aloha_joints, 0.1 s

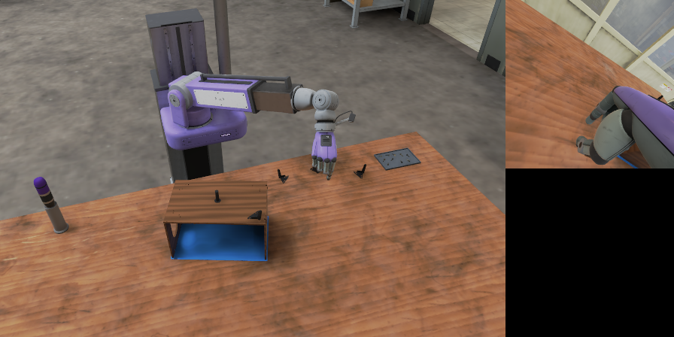R joints -37 104 136 -31 -82 58, 638 343 143, 1 2 -100, 93 -37 0, 9, tips 15 28 122, 15 67 123, 6 36 87, -9 31 78, -18 32 70. Torso joints 455. Base. Camera 1567 -169 1031, -74 20 -64, 29 96 -3
[-0.653, 1.813, 0.136, -0.537, -1.434, 1.007, 0.09, 0.015, 0.028, 0.122, 0.015, 0.067, 0.123, 0.006, 0.036, 0.087, -0.009, 0.031, 0.078, -0.018, 0.032, 0.070, 0.455, 0.000, 0.000, 0.000]

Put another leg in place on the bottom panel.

[-0.717, 1.789, 0.133, -0.510, -1.389, 0.963, 0.09, 0.016, 0.029, 0.122, 0.015, 0.067, 0.123, 0.006, 0.036, 0.087, -0.009, 0.031, 0.077, -0.018, 0.032, 0.070, 0.455, 0.000, 0.000, 0.000]
